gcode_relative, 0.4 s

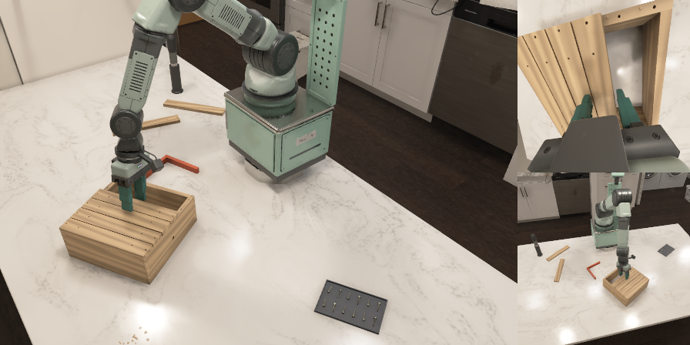R 473 9 113, 15 9 -99, -85 -50 -17, 46. Camera 762 914 913, -48 -62 -62, -79 61 0

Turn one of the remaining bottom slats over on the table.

G91 G1 X-3.5 Y-48.8 Z14.3 A1.2 B-2.1 C3.2 S50.2
